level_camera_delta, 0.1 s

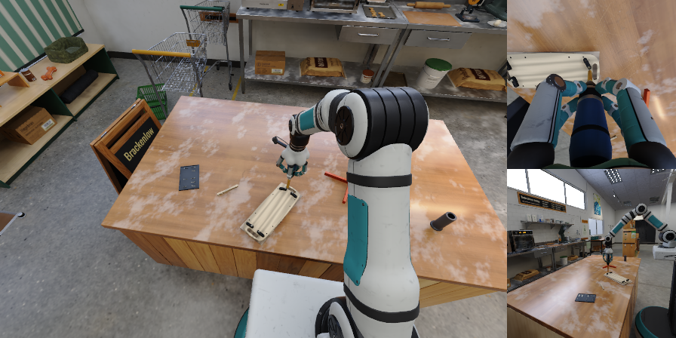R 162 732 570, 1 100 2, 100 -1 -7, 28, tips 0 -26 145, 22 -7 146, 12 16 146, -11 16 145, -23 -7 145. Base. Camera 900, 0 78 62, 100 0 0

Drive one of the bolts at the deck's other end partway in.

R497500502500500500485t503529482i458511464m481470475r523468467l533509477
